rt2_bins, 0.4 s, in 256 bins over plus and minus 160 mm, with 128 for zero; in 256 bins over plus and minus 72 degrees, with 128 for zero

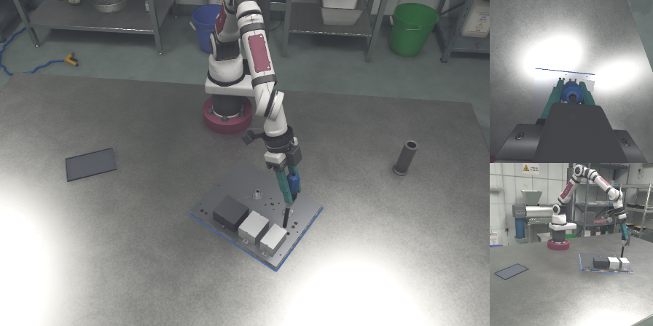R 443 220 183, 22 28 -93, 87 -49 5, 30. Camera 1034 167 965, -65 -7 -76, -10 99 0

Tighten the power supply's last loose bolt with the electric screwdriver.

0 129 128 123 128 128 128 253
